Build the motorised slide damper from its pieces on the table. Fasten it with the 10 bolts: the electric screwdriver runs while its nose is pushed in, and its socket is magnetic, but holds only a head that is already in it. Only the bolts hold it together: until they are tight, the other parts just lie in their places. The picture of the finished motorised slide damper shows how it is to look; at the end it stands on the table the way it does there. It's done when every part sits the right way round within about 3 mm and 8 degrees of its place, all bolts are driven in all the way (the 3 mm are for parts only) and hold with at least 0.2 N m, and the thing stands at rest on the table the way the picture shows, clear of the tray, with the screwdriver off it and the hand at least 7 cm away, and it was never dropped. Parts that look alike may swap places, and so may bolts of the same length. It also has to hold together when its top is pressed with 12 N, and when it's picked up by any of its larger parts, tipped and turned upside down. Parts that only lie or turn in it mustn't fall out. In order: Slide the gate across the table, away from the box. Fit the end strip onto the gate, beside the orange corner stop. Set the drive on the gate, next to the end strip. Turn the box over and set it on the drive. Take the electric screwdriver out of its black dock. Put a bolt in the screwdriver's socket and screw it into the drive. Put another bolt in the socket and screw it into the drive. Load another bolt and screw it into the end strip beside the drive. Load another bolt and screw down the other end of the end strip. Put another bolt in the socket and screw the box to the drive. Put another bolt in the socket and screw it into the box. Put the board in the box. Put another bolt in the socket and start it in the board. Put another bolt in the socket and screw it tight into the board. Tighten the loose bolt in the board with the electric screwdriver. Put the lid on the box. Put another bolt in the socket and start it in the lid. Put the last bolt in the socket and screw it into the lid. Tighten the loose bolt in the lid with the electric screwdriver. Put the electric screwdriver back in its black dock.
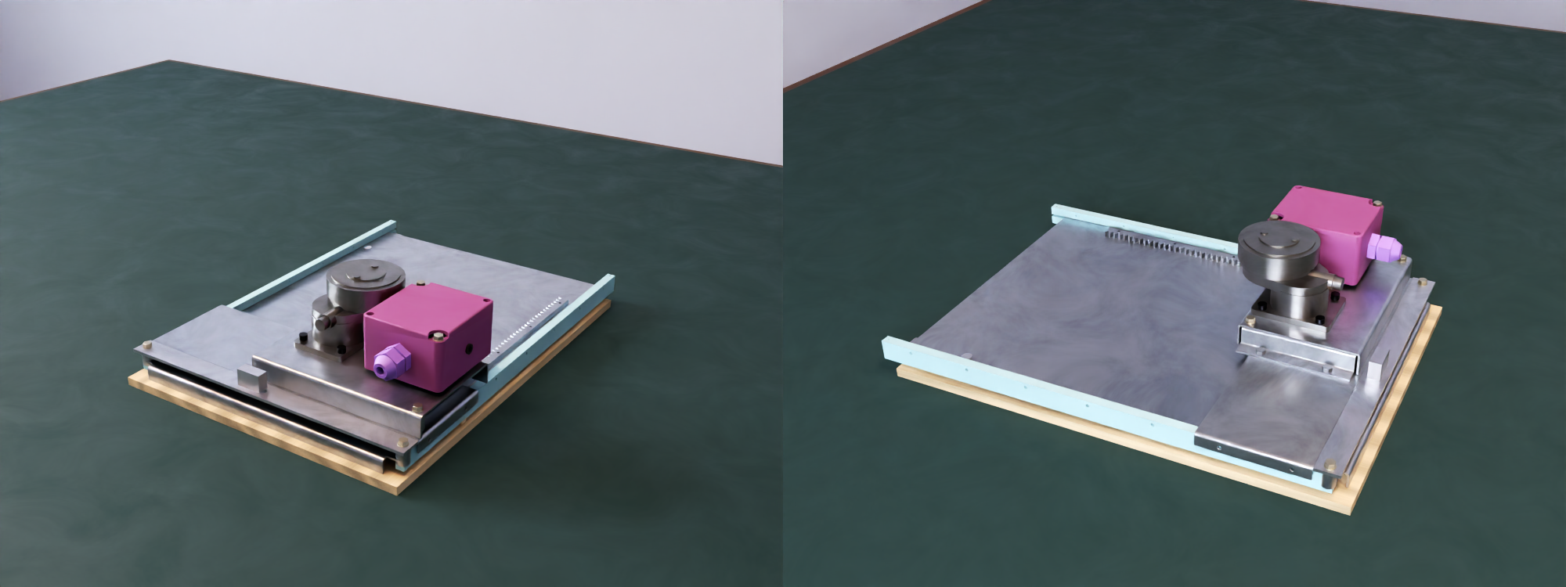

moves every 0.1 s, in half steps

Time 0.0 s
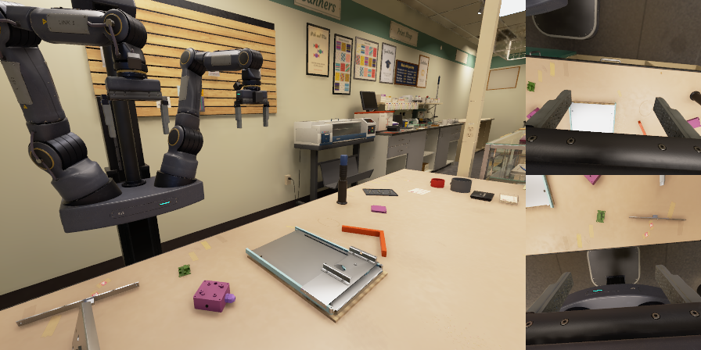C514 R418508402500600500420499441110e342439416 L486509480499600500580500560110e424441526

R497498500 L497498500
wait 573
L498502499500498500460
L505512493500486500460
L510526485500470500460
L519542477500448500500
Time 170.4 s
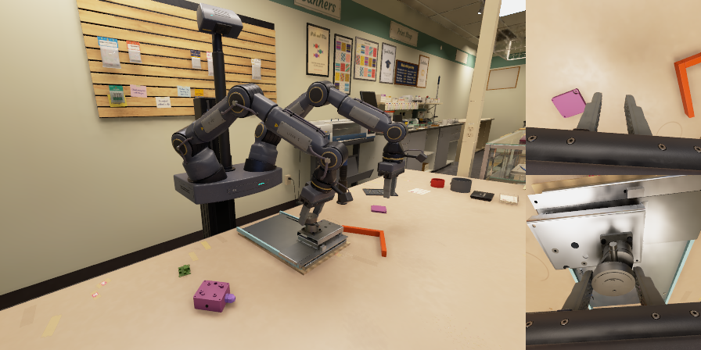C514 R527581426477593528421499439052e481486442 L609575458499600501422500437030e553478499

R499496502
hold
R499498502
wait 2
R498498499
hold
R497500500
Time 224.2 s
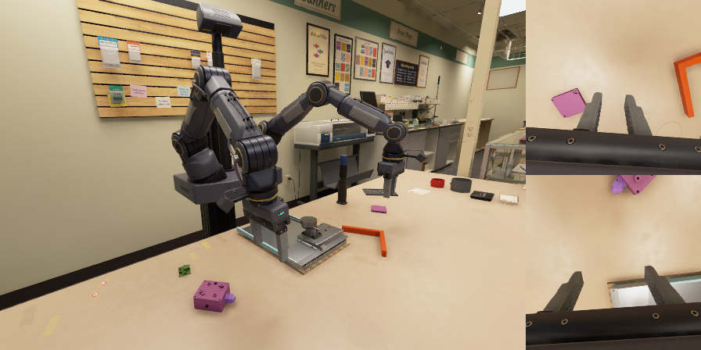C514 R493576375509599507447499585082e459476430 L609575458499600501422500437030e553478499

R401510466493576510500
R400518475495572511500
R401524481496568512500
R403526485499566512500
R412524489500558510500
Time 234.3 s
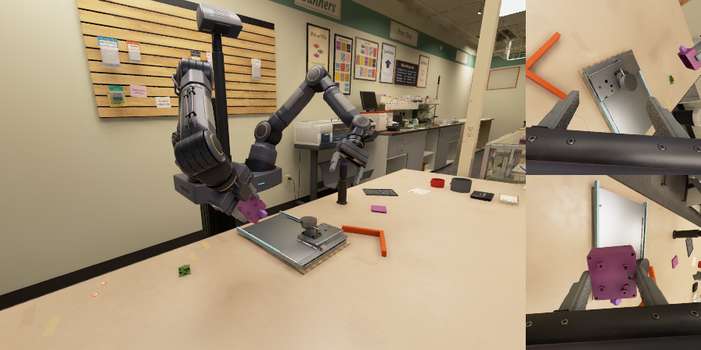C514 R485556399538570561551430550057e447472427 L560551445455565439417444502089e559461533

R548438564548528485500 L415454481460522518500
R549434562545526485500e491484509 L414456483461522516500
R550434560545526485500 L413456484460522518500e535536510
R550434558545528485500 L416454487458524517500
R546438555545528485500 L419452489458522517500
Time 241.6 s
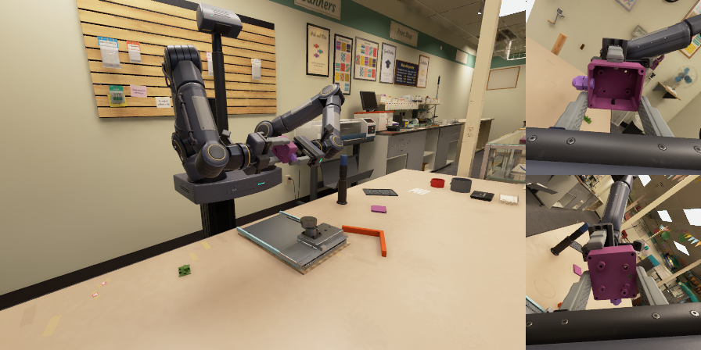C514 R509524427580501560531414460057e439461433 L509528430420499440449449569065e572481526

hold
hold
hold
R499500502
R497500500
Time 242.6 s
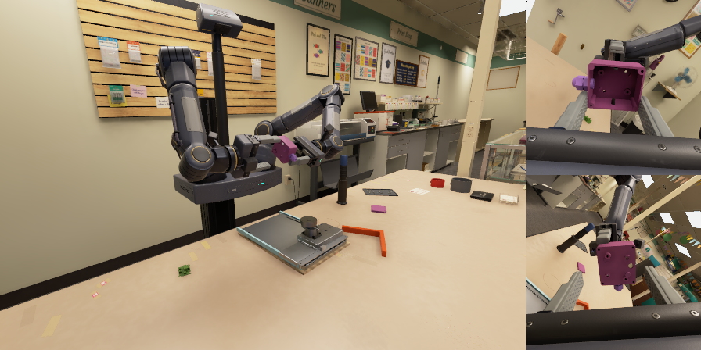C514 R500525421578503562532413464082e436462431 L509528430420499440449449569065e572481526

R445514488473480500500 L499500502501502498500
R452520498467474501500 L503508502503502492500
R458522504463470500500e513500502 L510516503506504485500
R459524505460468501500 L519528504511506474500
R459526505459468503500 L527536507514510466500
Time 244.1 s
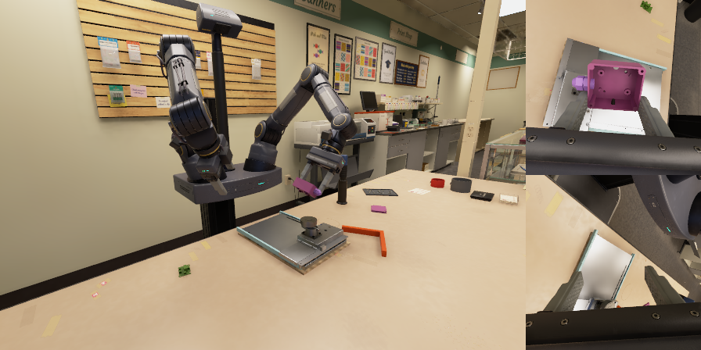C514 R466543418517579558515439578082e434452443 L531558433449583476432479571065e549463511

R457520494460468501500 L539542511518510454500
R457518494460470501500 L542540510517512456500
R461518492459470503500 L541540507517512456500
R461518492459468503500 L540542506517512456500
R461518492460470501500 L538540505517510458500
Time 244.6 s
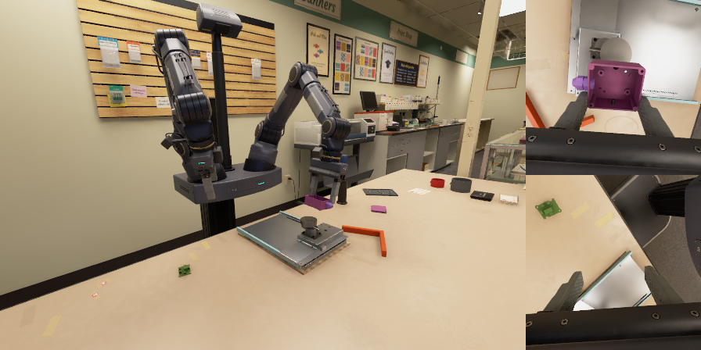C514 R455549416504596529490471595082e427444453 L541569435485599494435495576065e536462500

R463516493462470502500 L535540506516508464500
R466514493463472503500 L527542507510506475500e476524465
R472510495469476502500 L518544506505504486500
R478506497477482501500 L509540504502502494500
R485504497483488500500 L503532500
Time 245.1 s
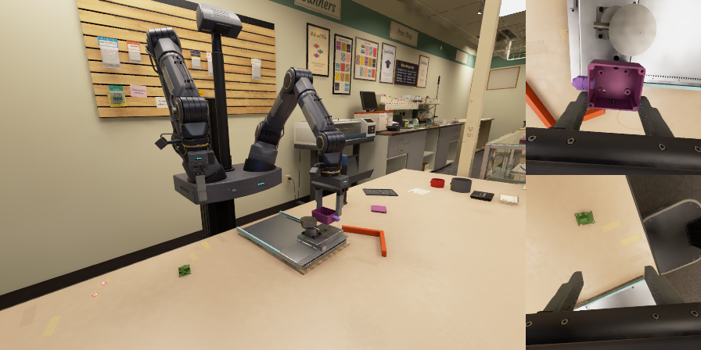C514 R448552414500600503469497595082e418441462 L547580435501600501438500578065e530468491

R493502500490494500500 L498518499
R498500503
hold
hold
hold
hold
hold
L500498503
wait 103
L497502500
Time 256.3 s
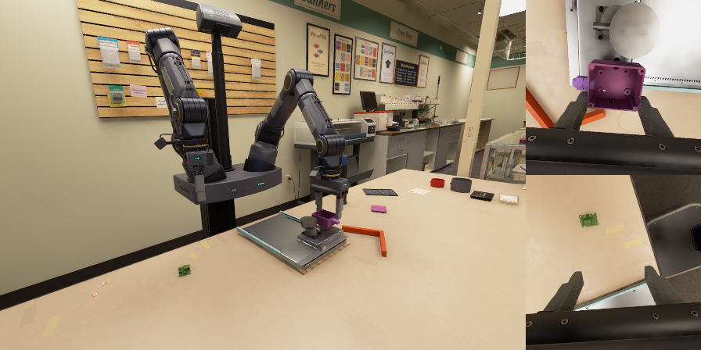C514 R447553414500600500468500595082e417441463 L547581435501600501438500578065e530469490

L494506501499500502500
L493510500
L494510498497500500500
L496508499
hold
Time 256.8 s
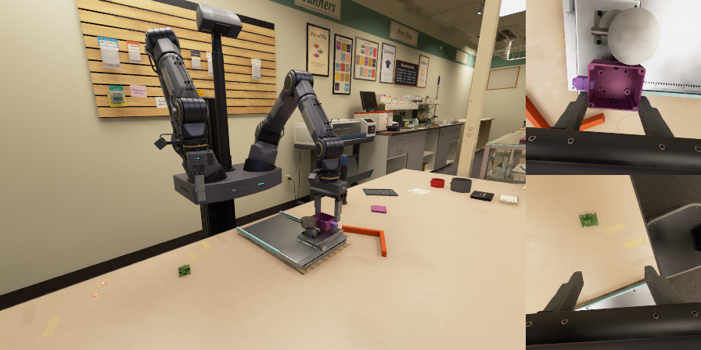C514 R447553414500600500468500595082e417441463 L545584434500600500438500578065e530470489

L499502504
L502502504
hold
L500500503
hold
hold
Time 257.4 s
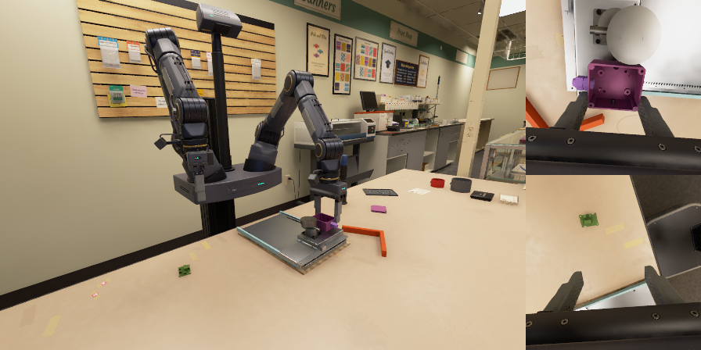C514 R447552414500600500468500595082e417440463 L545584435500600499438501578065e530470489

L500502503
hold
L500498503
hold
L499498502
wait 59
L500500500
hold
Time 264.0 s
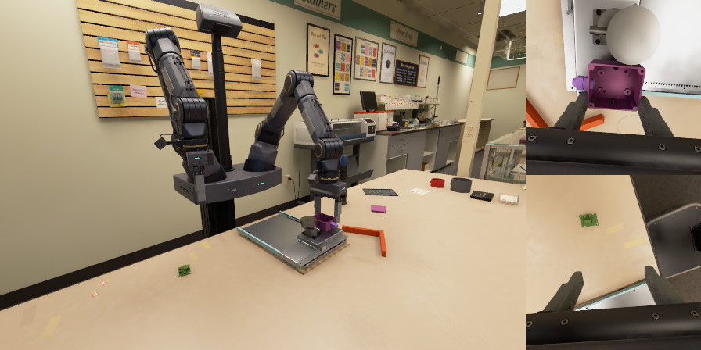C514 R447552414500600500468500595082e417440463 L545584435500600500438500578065e530470489

hold
L500498503
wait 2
L499500504
hold
L499500502
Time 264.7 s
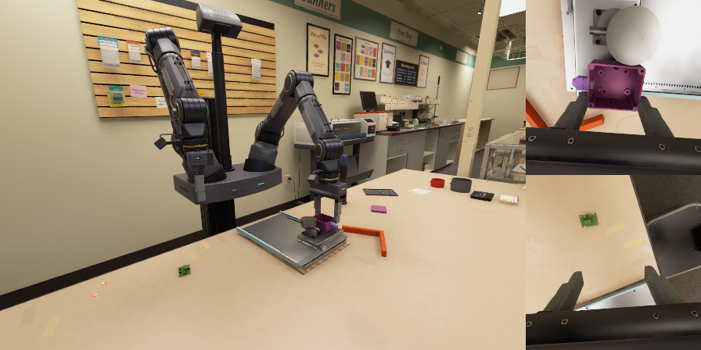C514 R447553414500600500468500595082e417441463 L545585435500600499438501578065e530470489

hold
hold
hold
L500500503
L500502503
L499502502
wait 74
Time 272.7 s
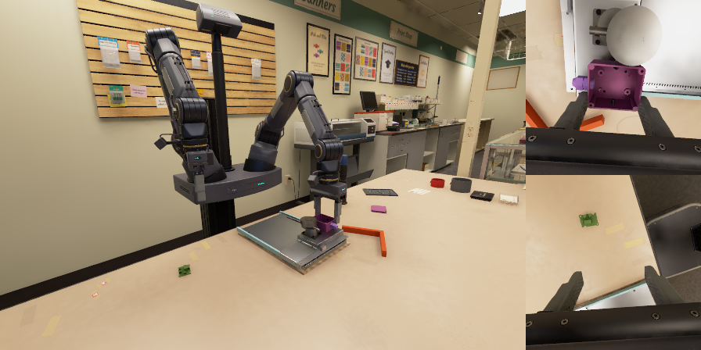C514 R447552414500600500468500595082e417441463 L545585435500600500438500578065e530471489

hold
hold
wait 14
L499500502502500501514
L499500502502500501513
hold
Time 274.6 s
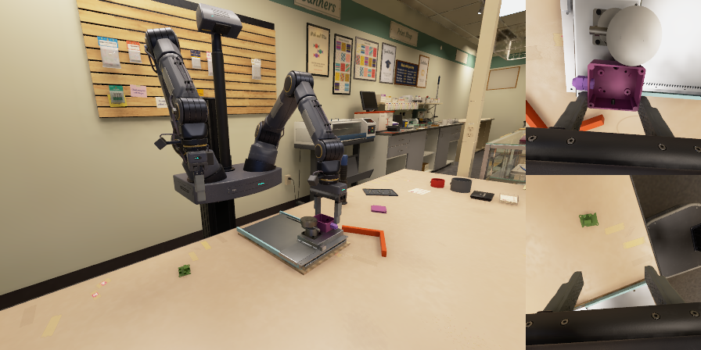C514 R447552414500600500468500595082e417441463 L545585434500600500437500578065e530471489

hold
hold
hold
L500492503
L500482503
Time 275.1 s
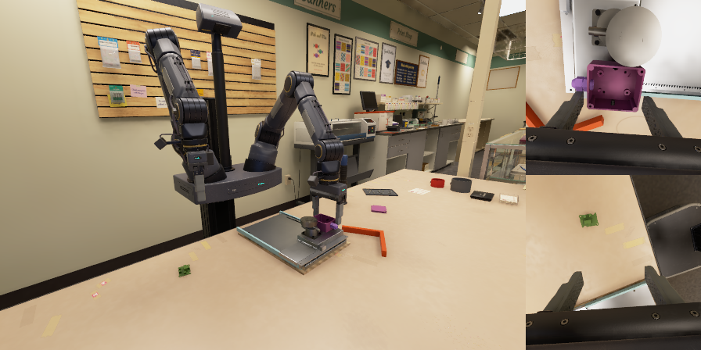C514 R447553414500600500468500595082e417441463 L545585435500600500437500578078e530471489

L500468503
L502458501
L503456502
L502464504
L500476503
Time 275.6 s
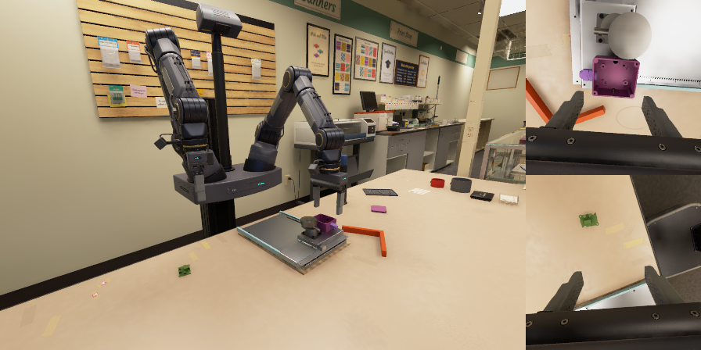C514 R447552414500600500468500595082e417441463 L546576435500600500437500578078e529466492

L499490502
hold
L499498502
hold
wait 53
B500501500
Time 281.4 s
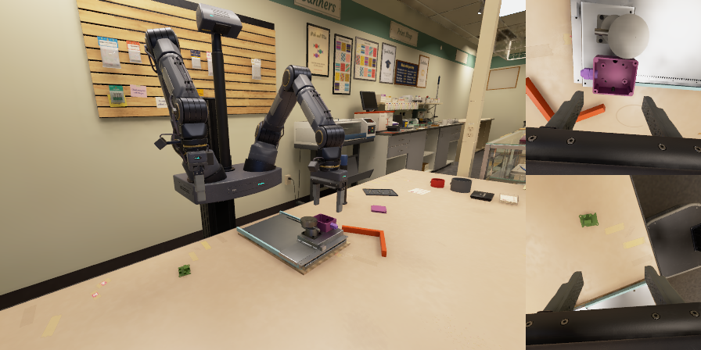C514 R447553414500600500468500595082e417441463 L545574435500600500437500578078e529465493

B500509500
B501523500
B502538500
B502550500
B502557500
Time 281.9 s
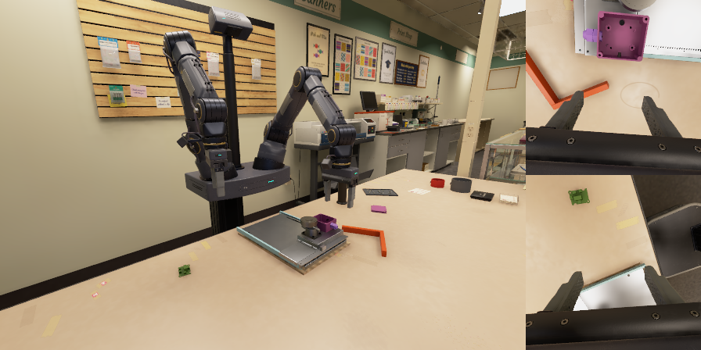C514 R462552424500600500468500595082e428440471 L560574444500600500437500578078e541465501

B502557500
B502552500
B501540500
B501525500
hold
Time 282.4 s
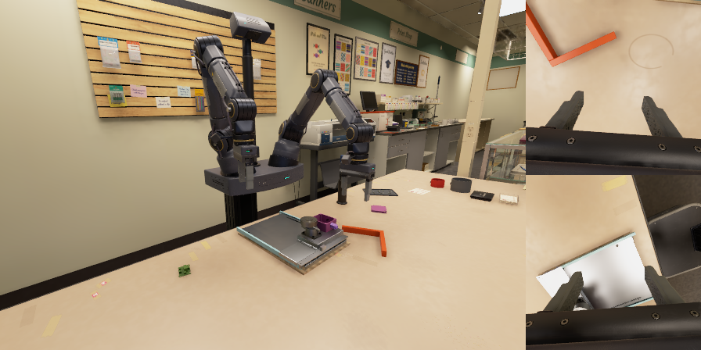C514 R479552436499600499468500595082e448441484 L577574457500600500437500578078e560465514

hold
hold
hold
hold
hold
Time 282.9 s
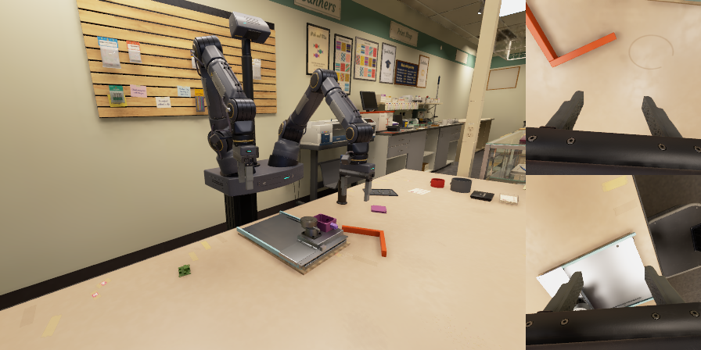C514 R479552435500600500468500595082e448441484 L577574456500600500437500578078e560465514

hold
hold
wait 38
R507494507500496500478 L507500505500502500532
R520486517500486500500 L521500512500504500500
R538474530500470500500 L538502522500508500500
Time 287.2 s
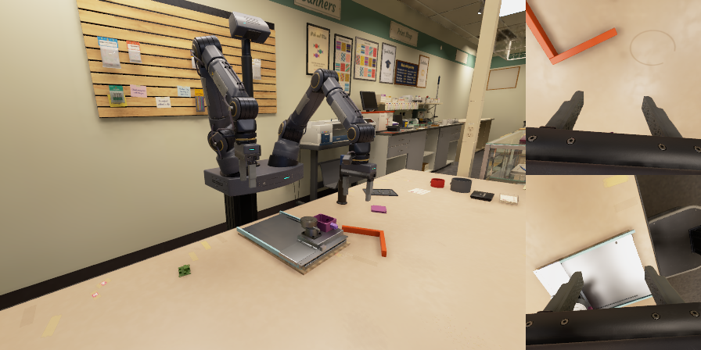C514 R481551437500600500461500592082e447440485 L579575457500600501439499579078e561465515

R555464544500456500500 L556504532500512500500
R569458554500448500500 L571504538500516500500
R577456557500442500500 L582504544500520500500
R582456561500438500500 L588506546500522500500
R580462560500438500500 L586510549500520500500
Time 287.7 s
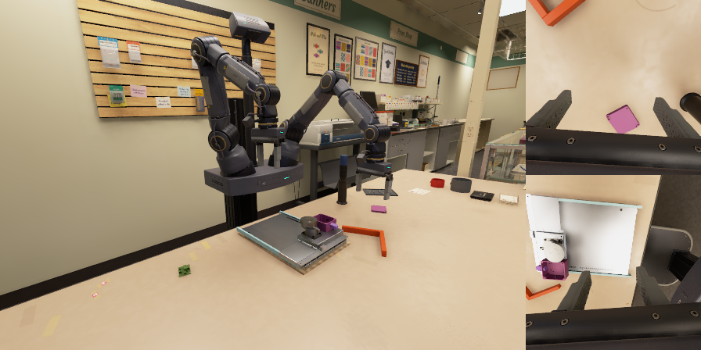C514 R500540451499600499421500562060e446439489 L599576468499600501453499588110e572466521

R580472560500436500500 L580510553500520500500
R585480563501434498500 L580510560498522499500
R591488565501432498500 L577508565498522499500
R591494565500434500500 L572506568501522498500
R594498567500432500500 L568504570501522498500
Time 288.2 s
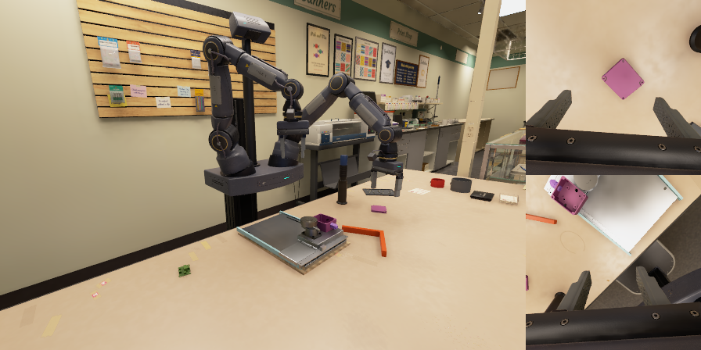C514 R524536467500600499400500506060e457439489 L619579484500600501472499596110e584468530

R595500570500430500500 L562504571500522500500
R589498568501432498500 L554506573500522500500
R588498566501434498500 L549502577501522498500
R590498567501432498500 L545502581501522498500
R588496566500432500500 L541504583500522500500e528500557
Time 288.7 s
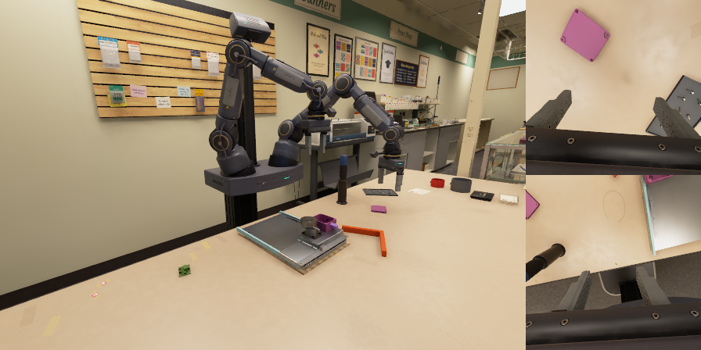C514 R548536485500600500416500446060e476442489 L633580504500600501492499600110e592468543

R586496562500432500500 L538508588500522500500
R586500562501432498500 L533506592500520500500
R588502563501432498500 L529506594501520498500
R586504562501432498500 L523504595501520498500
R583504559501432498500 L521504591500520500500
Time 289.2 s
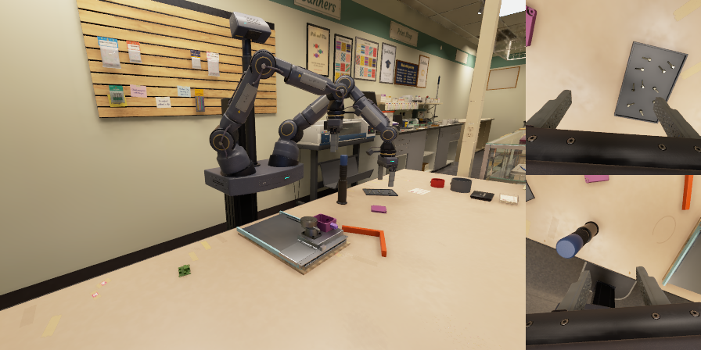C514 R572537501499600500463500407060e496451491 L642583528500600500510500599110e597467558

R576504555500438497500 L517504583500518500500
R566502549498448499500 L513504571500514500500
R546502535500464500500 L508502547500510500500
R528502523501476498500 L506500529501506498500
R510502507
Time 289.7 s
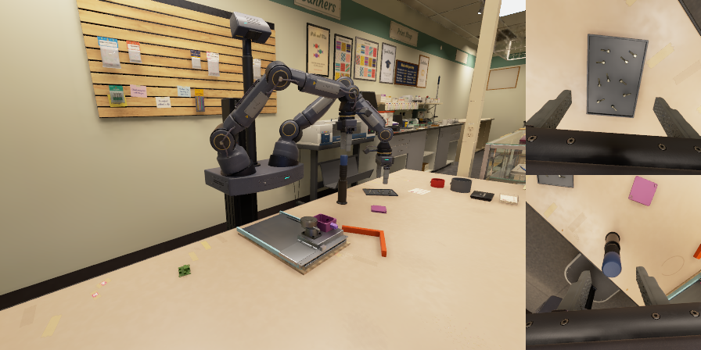C514 R585538511500600500498500400060e510461495 L645584541500600500521500598110e598467567

R500498503
hold
hold
hold
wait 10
R494502501
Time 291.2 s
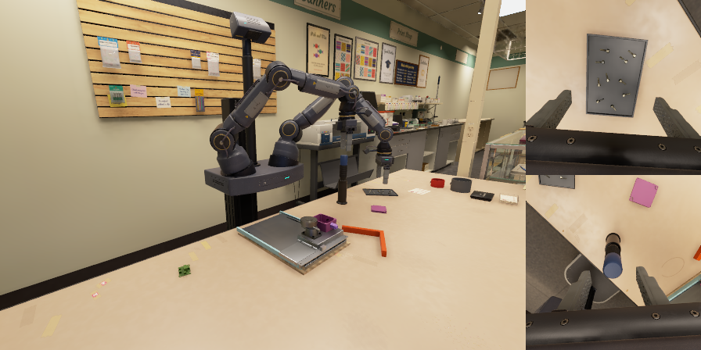C514 R586538511500600500498500400060e510461495 L645584541500600500521500598110e598467567

R493516503
R490532503
R489550505
R490562503
R494572501
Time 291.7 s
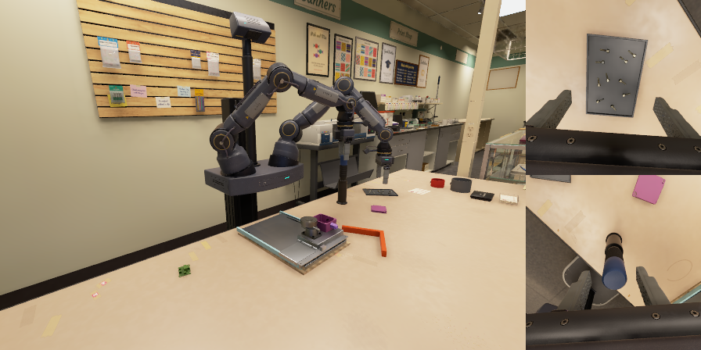C514 R584550511500600500498500400060e512463495 L645584541500600500521500598110e598467567

R497574500
R497564500
R497548500
R496532502
R499516502
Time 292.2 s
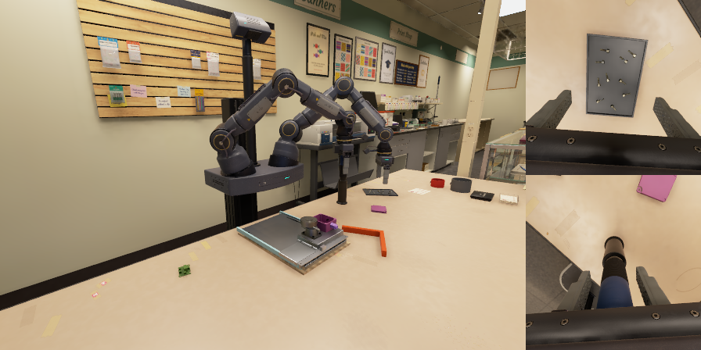C514 R584563512500600500498500400060e516468494 L645584541500600500521499598110e598467567

R500510500
R500508500
R498504499
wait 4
R497500500500500500460
R497500500500500500460
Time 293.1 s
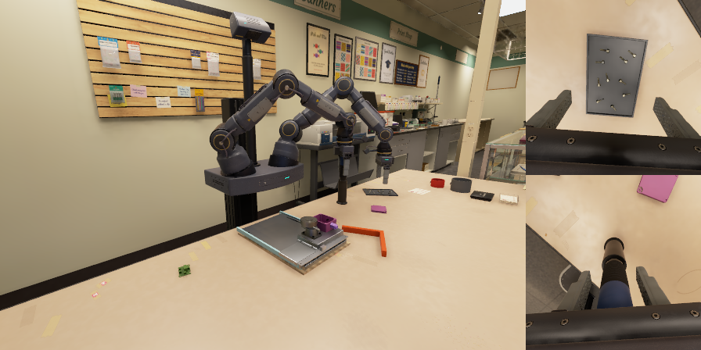C514 R584565511500600500498500400060e517469494 L645584541500600500521500598110e598467567

R497500500500500500460
R497500500500500500460
R497500500500500500460
R498500503500500500490
R498496503500500500490
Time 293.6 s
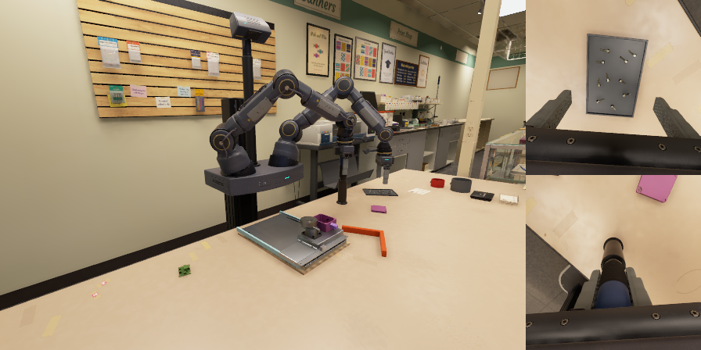C514 R584565511500600500498500400032e517469494 L645584541500600500521499598110e598467567

R496482502500500500490
R496460502
R496434502
R497416500
R497400500
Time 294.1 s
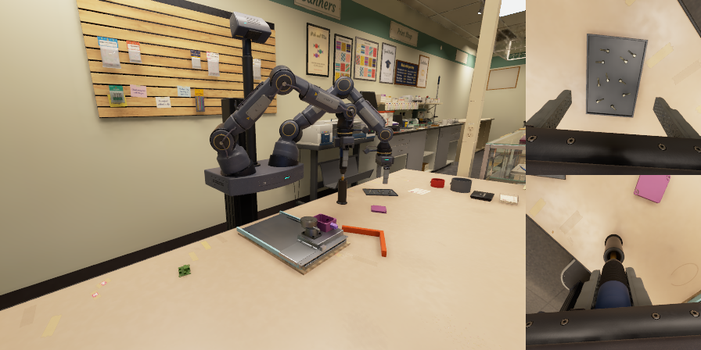C514 R584553511500600500498500400032e513464495 L645584541500600500520500598110e598467567

R496394502
R494398501
R494414501
R496434502
R499456502
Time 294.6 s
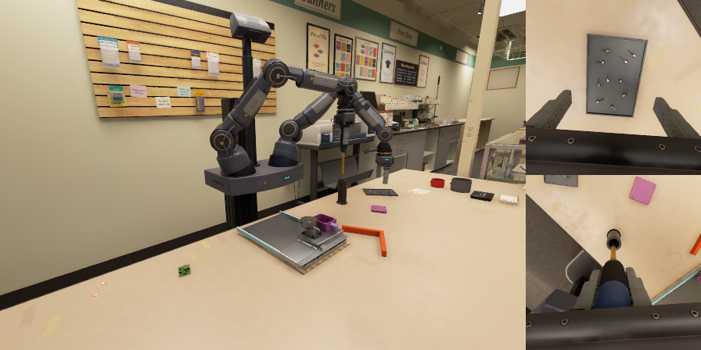C514 R584530512500600500498500400032e508458496 L645584541500600500520499598110e598467567

R497478500
hold
hold
hold
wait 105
L499498502500494500460
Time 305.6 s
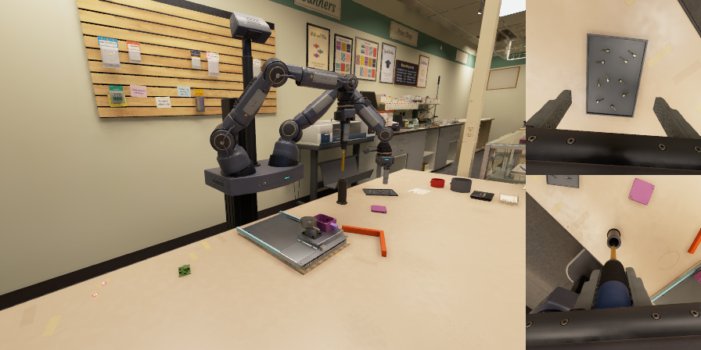C514 R584528512500600500498500400032e507458497 L645584541500600500521500598110e598467567

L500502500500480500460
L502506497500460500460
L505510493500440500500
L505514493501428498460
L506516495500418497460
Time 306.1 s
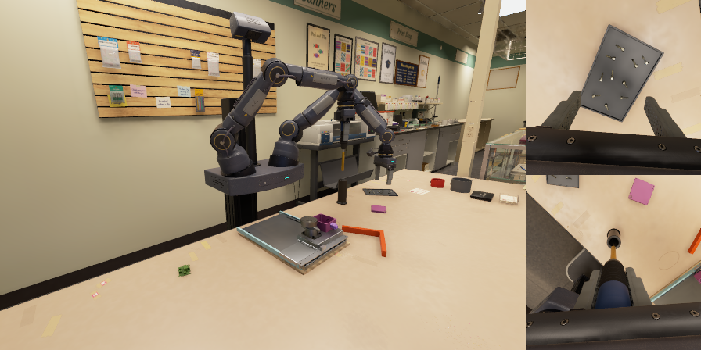C514 R584528512500600500498500400032e507458497 L646586540500600501480499598077e599468562

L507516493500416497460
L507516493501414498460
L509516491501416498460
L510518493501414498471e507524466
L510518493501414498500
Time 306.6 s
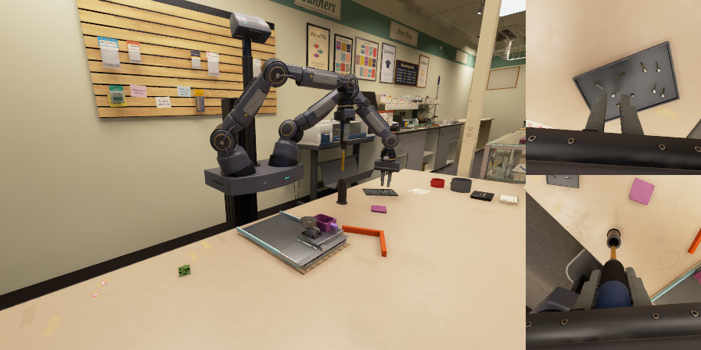C514 R584528512500600500498500400032e507458497 L649591538500600503417499556010e600473553

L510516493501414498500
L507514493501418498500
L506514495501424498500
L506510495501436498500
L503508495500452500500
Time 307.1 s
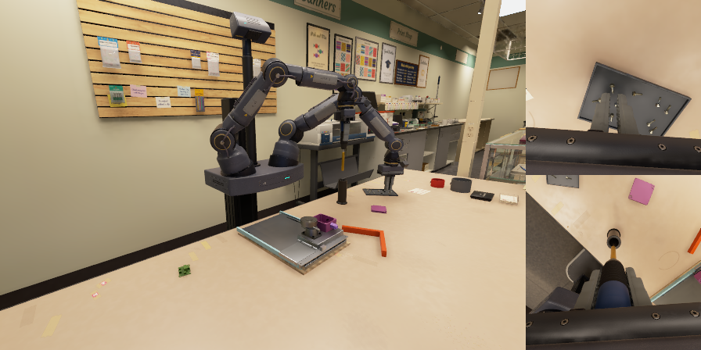C514 R584527512500600500498500400032e507458497 L652596536499600504401499488009e600478544

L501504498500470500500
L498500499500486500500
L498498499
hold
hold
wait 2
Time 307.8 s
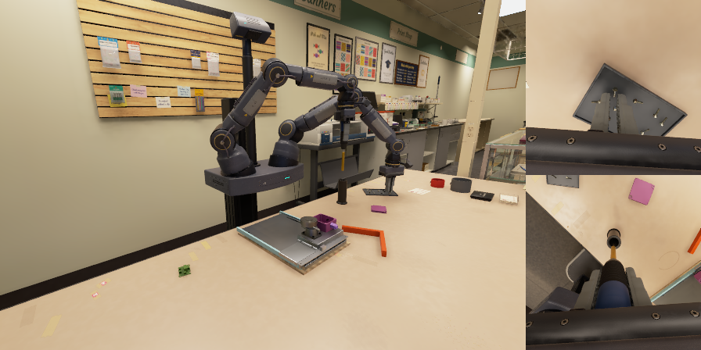C514 R584527512500600500498500400032e507458497 L653596536498600504403499475009e601480542

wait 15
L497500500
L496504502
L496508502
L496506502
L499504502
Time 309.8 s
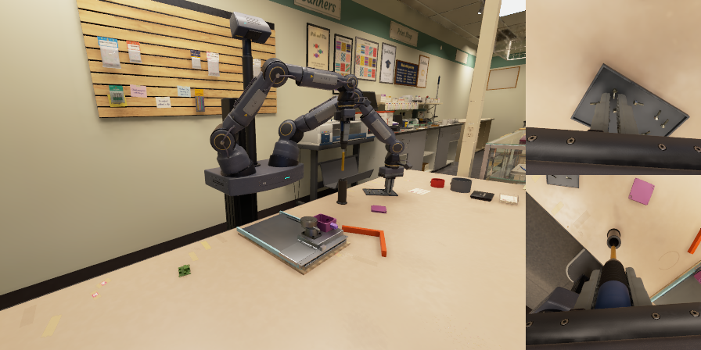C514 R584528512500600500498500400032e507458497 L652598536498600504403499475009e601481542

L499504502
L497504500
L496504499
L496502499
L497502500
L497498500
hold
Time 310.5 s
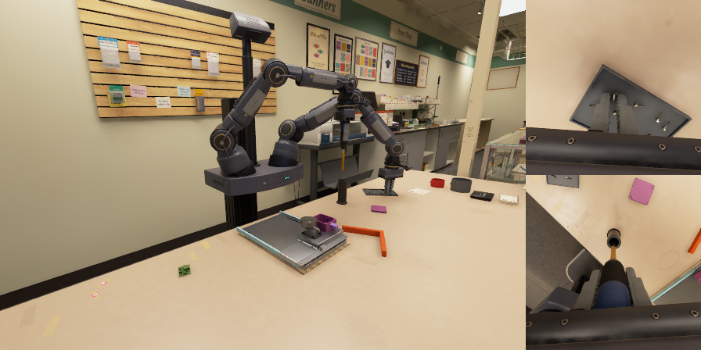C514 R584528512500600500498500400032e507458497 L652599536498600504403499475009e601481542

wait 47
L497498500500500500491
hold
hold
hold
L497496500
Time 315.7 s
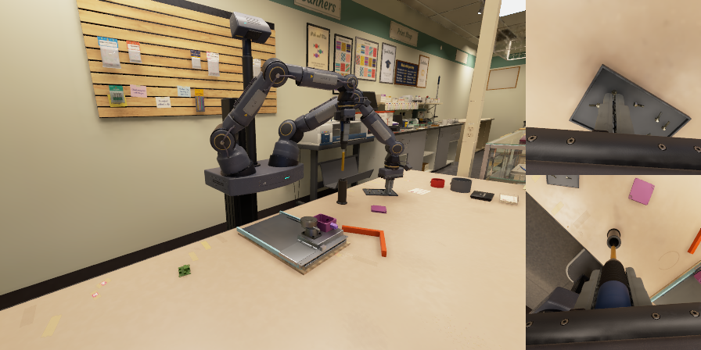C514 R584527512500600500498500400032e507458497 L652599536498600504403499475002e601481542

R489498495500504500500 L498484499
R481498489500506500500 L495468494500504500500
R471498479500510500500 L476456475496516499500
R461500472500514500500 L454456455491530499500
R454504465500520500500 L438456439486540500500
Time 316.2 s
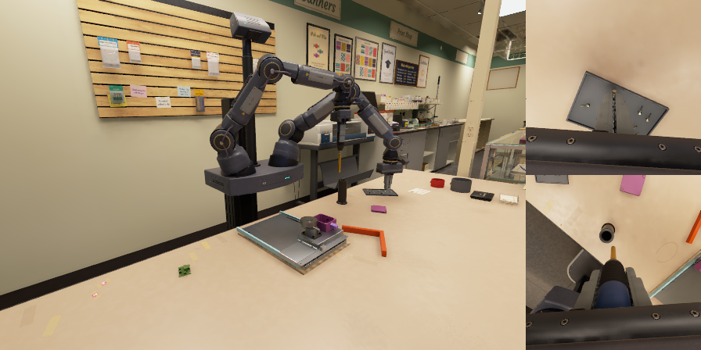C514 R578528507499600500489500401032e503455494 L646591530499600500401499489002e597474543

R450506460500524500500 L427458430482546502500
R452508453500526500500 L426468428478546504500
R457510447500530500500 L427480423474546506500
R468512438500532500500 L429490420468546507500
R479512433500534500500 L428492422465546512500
